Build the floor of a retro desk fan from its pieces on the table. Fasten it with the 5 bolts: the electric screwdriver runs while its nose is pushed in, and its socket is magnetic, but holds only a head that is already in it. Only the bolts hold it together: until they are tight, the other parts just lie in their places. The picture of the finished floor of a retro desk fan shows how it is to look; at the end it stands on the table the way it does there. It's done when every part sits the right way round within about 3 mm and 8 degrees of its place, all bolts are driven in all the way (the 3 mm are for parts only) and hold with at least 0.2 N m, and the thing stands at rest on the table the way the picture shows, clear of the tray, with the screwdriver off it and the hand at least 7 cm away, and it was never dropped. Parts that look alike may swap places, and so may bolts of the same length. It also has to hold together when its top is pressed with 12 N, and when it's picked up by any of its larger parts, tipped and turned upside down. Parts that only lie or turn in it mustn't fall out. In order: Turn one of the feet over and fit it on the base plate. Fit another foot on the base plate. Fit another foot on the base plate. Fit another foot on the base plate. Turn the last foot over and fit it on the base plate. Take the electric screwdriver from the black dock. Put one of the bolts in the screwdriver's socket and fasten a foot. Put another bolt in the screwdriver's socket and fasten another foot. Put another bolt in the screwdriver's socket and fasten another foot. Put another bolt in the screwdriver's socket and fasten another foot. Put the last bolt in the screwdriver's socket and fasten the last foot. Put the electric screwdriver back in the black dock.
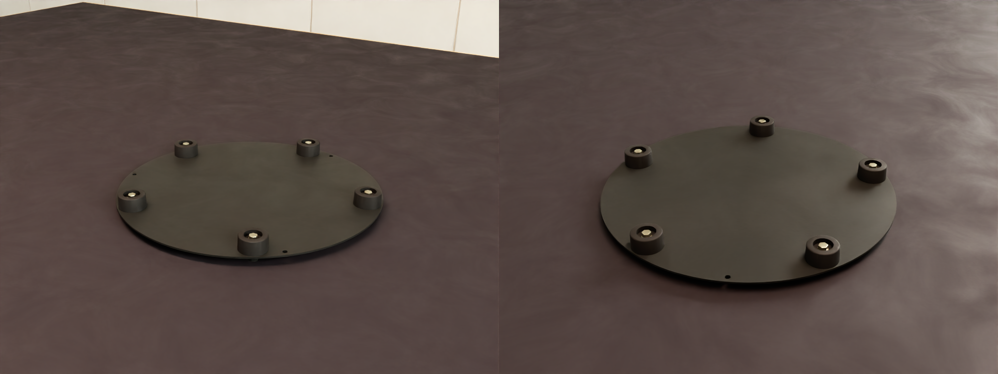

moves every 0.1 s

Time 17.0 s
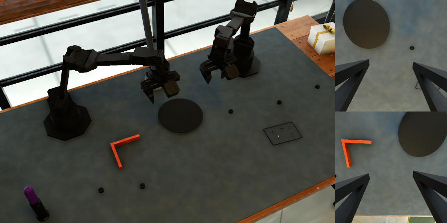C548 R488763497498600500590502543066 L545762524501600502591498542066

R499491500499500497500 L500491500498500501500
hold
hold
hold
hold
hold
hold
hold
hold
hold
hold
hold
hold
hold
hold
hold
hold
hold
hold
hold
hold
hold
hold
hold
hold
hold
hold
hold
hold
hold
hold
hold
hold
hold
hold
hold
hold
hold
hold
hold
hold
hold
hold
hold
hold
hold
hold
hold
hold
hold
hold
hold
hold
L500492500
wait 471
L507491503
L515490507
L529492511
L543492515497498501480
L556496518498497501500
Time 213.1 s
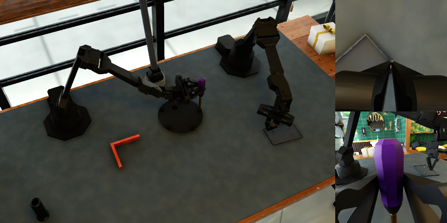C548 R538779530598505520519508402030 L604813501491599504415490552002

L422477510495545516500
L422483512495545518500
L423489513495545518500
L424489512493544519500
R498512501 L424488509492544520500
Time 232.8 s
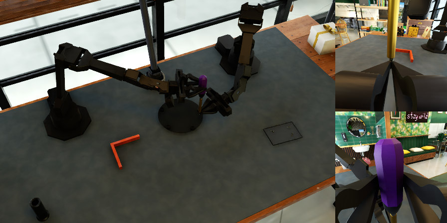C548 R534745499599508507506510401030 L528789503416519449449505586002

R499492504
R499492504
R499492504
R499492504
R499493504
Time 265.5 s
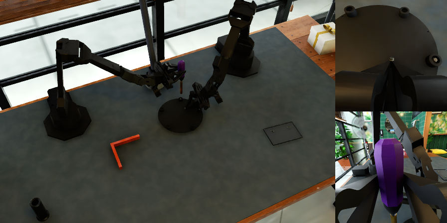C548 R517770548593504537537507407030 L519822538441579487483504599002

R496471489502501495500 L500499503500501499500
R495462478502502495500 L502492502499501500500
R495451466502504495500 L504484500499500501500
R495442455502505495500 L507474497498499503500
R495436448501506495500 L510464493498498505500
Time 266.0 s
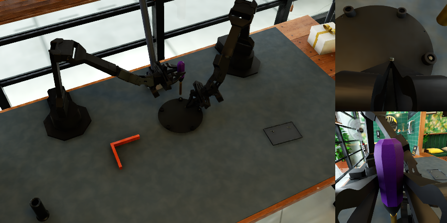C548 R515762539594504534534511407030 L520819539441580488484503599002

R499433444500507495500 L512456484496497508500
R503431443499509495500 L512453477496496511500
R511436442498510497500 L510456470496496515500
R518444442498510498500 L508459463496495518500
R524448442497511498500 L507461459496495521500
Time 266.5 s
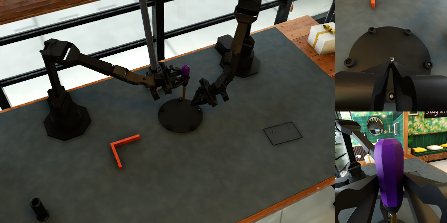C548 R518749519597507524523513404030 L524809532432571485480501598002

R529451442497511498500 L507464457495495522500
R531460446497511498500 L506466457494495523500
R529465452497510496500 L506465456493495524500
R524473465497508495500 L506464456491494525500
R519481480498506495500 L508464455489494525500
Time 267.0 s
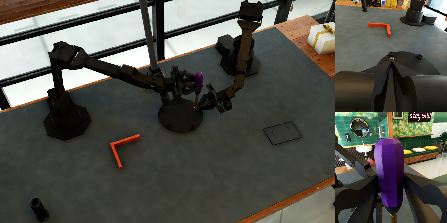C548 R529740499599509510509511401030 L526798518415548478475500597002

R513490493 L509466456488494524500
R508496501499502496500 L509469459488494522500
R504496506500500497500 L508473465489495518500
R502494508 L507477473490496513500
L505481481492497509500
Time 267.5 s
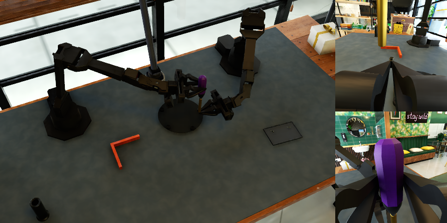C548 R533743497599508507506510401030 L528791505407520468468504595002

R500491505
L502487491
R499489504
hold
hold
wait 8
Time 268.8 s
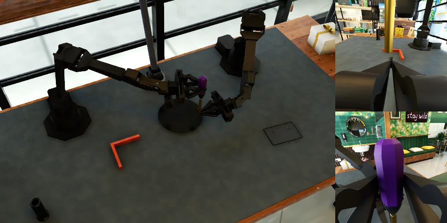C548 R533744497599508507506511401030 L529790503407517467467505594002

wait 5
R499488505
R499489506
R500490506
R500491507
R500491506
R500491506
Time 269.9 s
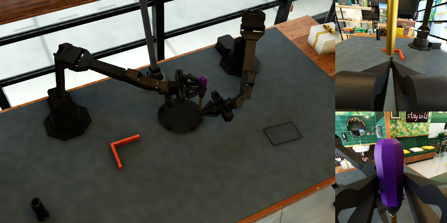C548 R533744498599508507506510401030 L529790503407517467467505594002

R499491506
R499491505
R499492504
R499492503
R499493503
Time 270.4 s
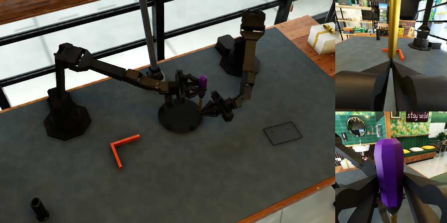C548 R534746498599508507506510401030 L529790503407517467467505594002

R499492503
R499492503
R499493503
R498494502
R498494502
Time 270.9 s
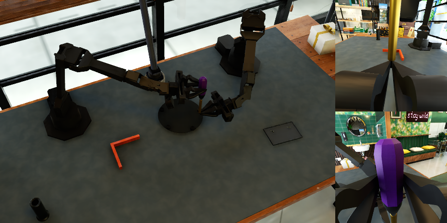C548 R534746498599508507506510401030 L529790503407517467467504594002

hold
R499494502
hold
hold
hold
hold
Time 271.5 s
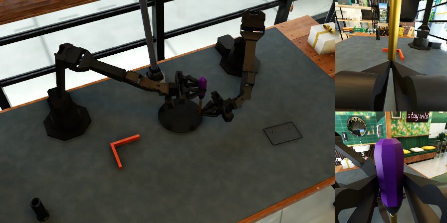C548 R533747498599507507506510401030 L529790503407518467467504594002

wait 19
R499493502
hold
hold
hold
hold
hold
hold
hold
hold
L502486495497499502515
R499491503500500498500 L502486495497499502513
R500490503
R499486503 L502485498496500501500
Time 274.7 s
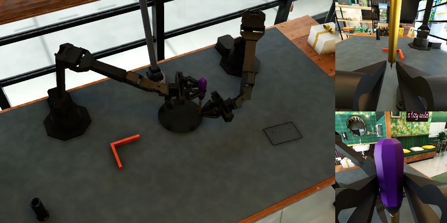C548 R534748498599508507506510401030 L529790503407517467467504594015

R499484504499499497500 L504484500
L510483502
L517483504494500499500
R499483504500499496500 L527482505490501496500
L534482505484503492500
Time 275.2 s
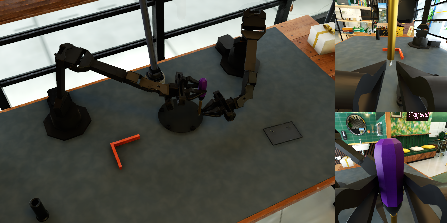C548 R534748498599509507506510401030 L532790504407518468468507595015

L537481502475505488500
R499483504 L538481499468507483500
L537484497463510479500
L535485495460512476500
L534485493459514474500
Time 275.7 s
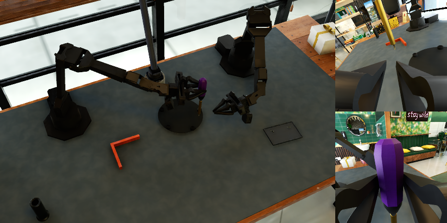C548 R534748498599508506506510401030 L544790505409526469482542589015

L534485493458515474500
L533485493459516473500
L533486493459518473500
L532485493460519473500
L532486493461520473500
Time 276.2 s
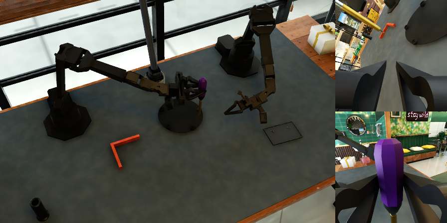C548 R534748498599508506506510401030 L556792504414542472522581555015

L532485493462521473500
L532486494463523472500
L532486494464524472500
L532487495465526472500
L531487495467527472500
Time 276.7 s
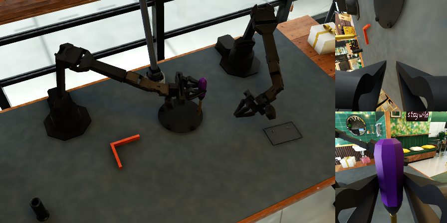C548 R534748498599508506506510401030 L568794503424559475561579501015

L531490496468528472500
L531495496471530473500
L531499496473531473500
L532501496475532473500
R499484504 L532502496477534473500
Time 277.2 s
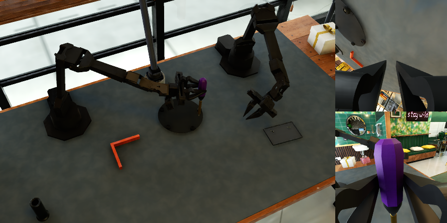C548 R534748498599508506506510401030 L579797503440577480571540441015

R498488502 L532504497479535474500
R496494501 L532505497481536474500
R494505501500498496500 L530506498483538475500
R493515502 L529506497485539475500
R492523505501499496500 L529507497487541476500
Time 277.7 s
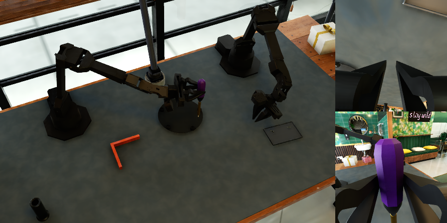C548 R533752499599507508507509401030 L591803504460590486536501407015

R492527507 L529508498489541476500
R492528507501500495500 L529508498491542477500
R493526508501501495500 L530508498493543477500
R494522507 L531508497495544478500
R496516506501501496500 L531509496497543479500
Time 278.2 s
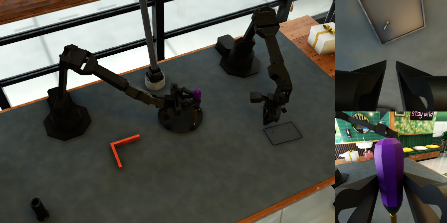C548 R530767500600506507506508401030 L603809505482598494475489404015

R497510505 L529511495498539481500
R499505505500501497500 L525513495499533484500
R499500505 L518516496500525488500
R500497506 L511517499501518492500
R500494506 L505515500
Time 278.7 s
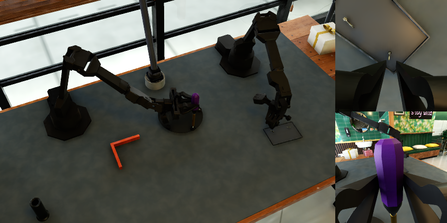C548 R529774501600506505505508400030 L613817505500600498436499423015

R500492505 L500511500
hold
hold
R501489503
hold
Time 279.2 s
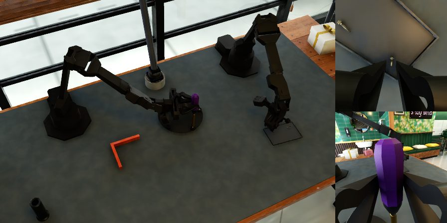C548 R529775502600506505505509400030 L613821506502600499433501426015

hold
hold
hold
hold
hold
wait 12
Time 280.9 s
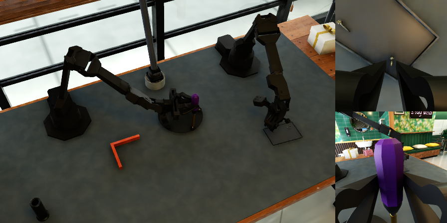C548 R529775502600506505505509400030 L613821506502600499433501426015

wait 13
L498496498
hold
hold
hold
hold
R501488504 L498498498
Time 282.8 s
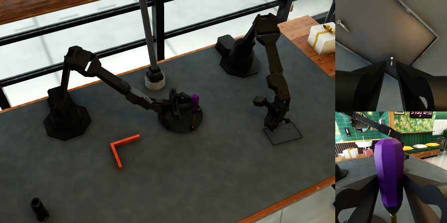C548 R529776502600506505505509400030 L613821506502600500433501426015

R500490505 L498500497
R500491505 L497502498
R500492505 L497503498
R500492504 L497502498
R500491504 L497501498499501500485
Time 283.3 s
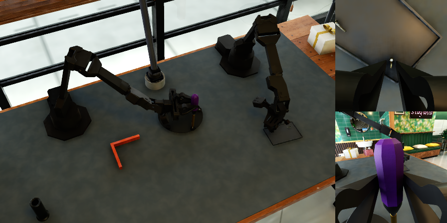C548 R529777502600506505505509400030 L613823506502600499433501426015

R499490505
R499490505
hold
hold
hold
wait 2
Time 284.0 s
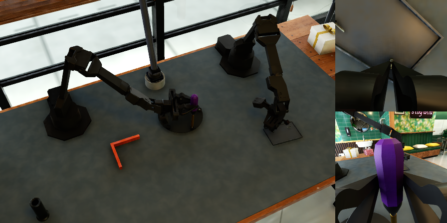C548 R528777503600506505504509400030 L613823506502600499433501426002

hold
hold
hold
hold
hold
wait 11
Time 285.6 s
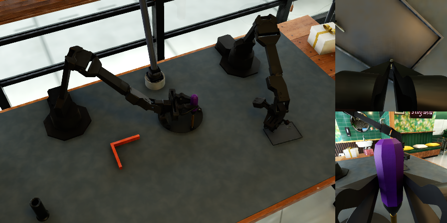C548 R528777503600506505504509400030 L613823506502600499433501426002

hold
hold
hold
hold
hold
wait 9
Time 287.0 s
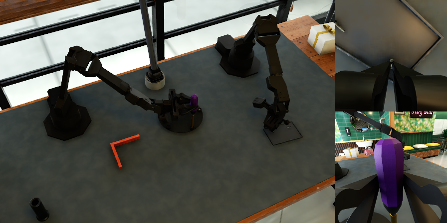C548 R528778503600506505504509400030 L613823506502600499433501426002

R501487504
hold
R501488505
hold
R501489506
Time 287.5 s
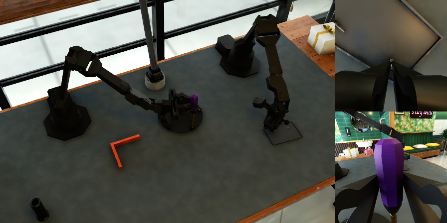C548 R528777503600506505504509400030 L613823506502600499433501426002

R501490505
R501492505
R501493504
R501493504
R501493503
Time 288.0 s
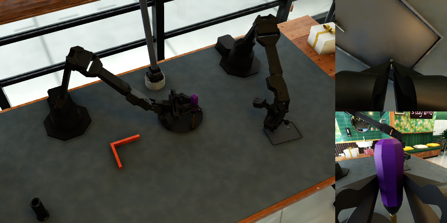C548 R528778503600505505505509400030 L613823506502600499433501426002

hold
hold
hold
hold
hold
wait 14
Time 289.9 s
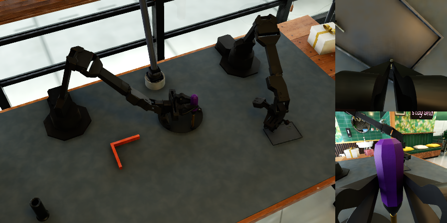C548 R528778504600505505505508400030 L613823506502600499433501426002

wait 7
R500494503 L498490496498501500500
R500496503 L498478493496500500500
R499500503499500500500 L496470493495497500500
R499505503499499501500 L493465496495492501500
R498510503499499503500 L488462497494485502500
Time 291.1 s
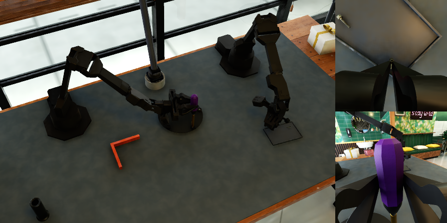C548 R528778504600505505505508400030 L613821507501600500435501424002

R498513503 L481463498493477505500
R497514502500500504500 L475469501493469507500
L470475505493462509500
R498513502 L467479506494457510500
L465482507495455512500
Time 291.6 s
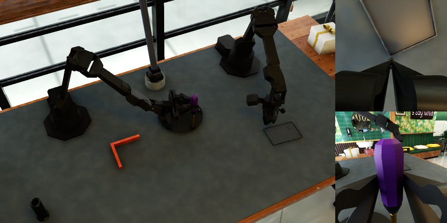C548 R528779504600505505505508400030 L604814509493600494483493402002

L464483507496455513500
L464483507497455513500
L463483507498455513500
L462484507500455514500
L461485507501455515500
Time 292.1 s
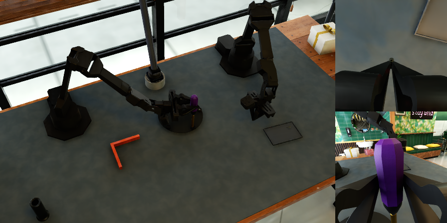C548 R528779504600505505505508400030 L592813513483598488542496409002

L461486507502455516500
L462486506503456516500
L461486506504456516500
R498513502 L461486506505456516500
L461486507506457517500
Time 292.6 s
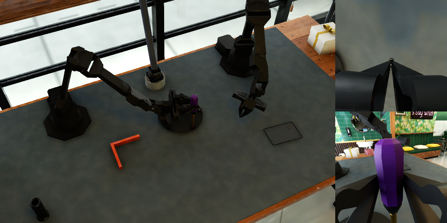C548 R528779504600505505505508400030 L576812517471594482589520460002

L461487507508457518500
R498513502 L461487506509458518500
L461488505510458518500
L461488505511458518500
R498513502 L461489505512459518500
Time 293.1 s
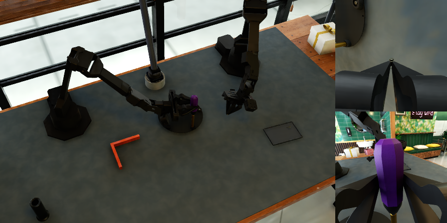C548 R528780504600505505505508400030 L562811520462590478588542523002

L462489504513459519500
L462491504514459519500
L462496504516459518500
L462498505517460518500
R498513502 L463499505518461518500
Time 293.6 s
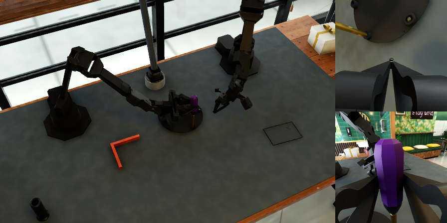C548 R528780504600505505505508400030 L550811522455586476551547572002

L464500505519461518500
L465501505520461518500
L465501505520461518500
L466501505520462518500
L466502502519465517500
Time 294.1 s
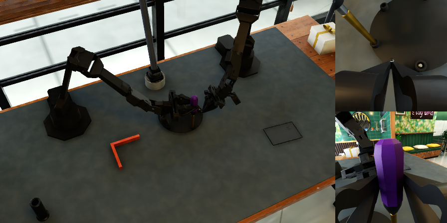C548 R528780504600505505505508400030 L535813525449582473487524596002

L466502497516470515500
L469505493512477512500
R497513502 L472508490507485509500
L478509490
L484511492500496503500
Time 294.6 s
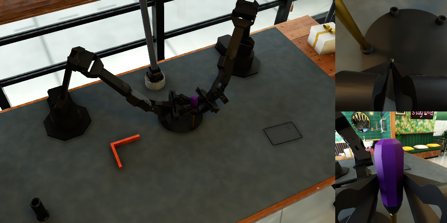C548 R528780504600505505505508400030 L527818524447580473461505592002

R498513502 L490510496500498501500
L495509500500499500500
L497506502501500500500
L498506503
L499507504501501499500
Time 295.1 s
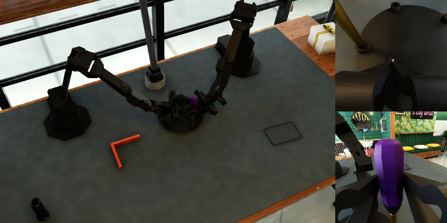C548 R528780504600505505505508400030 L525821524447580472459504591002

L499508505
hold
hold
hold
hold
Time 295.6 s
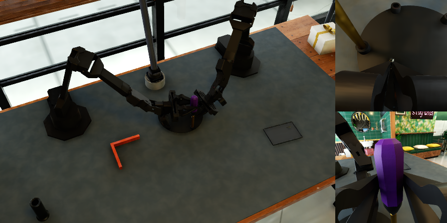C548 R528780504600505505505508400030 L525821524446580472458504591002

hold
hold
hold
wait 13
R498507503500500502500
R498499503500500501500
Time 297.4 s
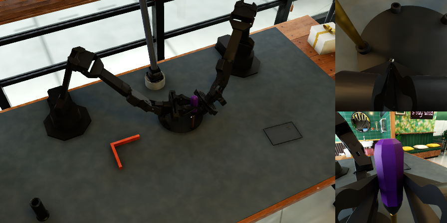C548 R528780504600505505505508400030 L525821524446580472458504591002

R499485503499499498500
R501470503499499494500
R502459503499499492500
R502450503499499491500
R501442503
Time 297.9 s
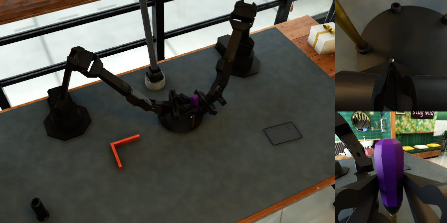C548 R528779504600505506505508400030 L525821524446580472458504591002

R501435504
R500440504
R500449504500499493500
R500456504
hold
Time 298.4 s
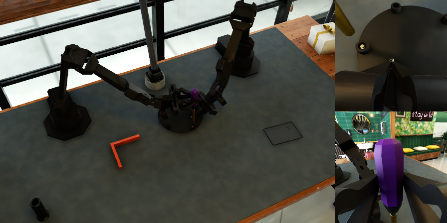C548 R528770504600504506506508400030 L525821524446580472458504591002

R500463503499499493500
hold
hold
hold
hold
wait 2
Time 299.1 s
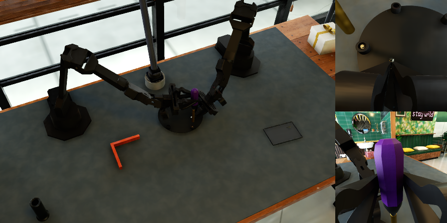C548 R528770505600505506506508400030 L525821524446580472458504591002

hold
hold
hold
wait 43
R500466501 L500507505
R500462499 L499503504501501499500
